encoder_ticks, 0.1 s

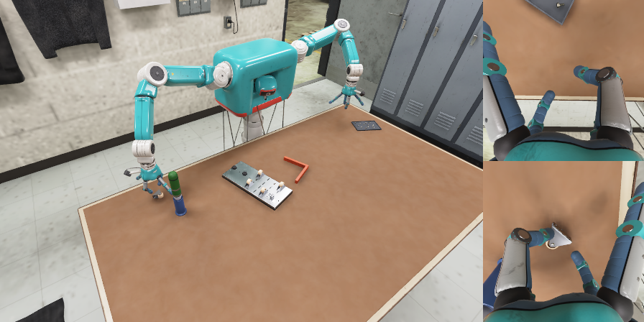R joints 32 112 -88 83 -49 43 28, 192 -731 48, -1 0 -100, -40 92 0, 38, tips 0 -26 123, 96 0 109, 0 25 123, -96 0 109. L joints 67 105 -90 124 -91 59 -15, 316 467 91, 1 0 -100, 66 -75 1, 42, tips 0 28 124, 96 0 108, 0 -28 123, -92 0 112. Torso joints 409. Base. Camera 1071 -954 895, -60 48 -65, 63 78 0
2417,3322,1050,2994,1495,2539,2363,38,0,-26,123,96,0,109,0,25,123,-96,0,109,2809,3237,1023,3459,1013,2719,1875,42,0,28,124,96,0,108,0,-28,123,-92,0,112,409,0,0,2048

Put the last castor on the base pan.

2425,3295,1068,2986,1458,2548,2413,37,0,-27,123,96,0,108,0,26,123,-97,0,108,2809,3238,1023,3459,1013,2719,1876,42,0,28,124,96,0,108,0,-28,123,-96,0,108,409,0,0,2048
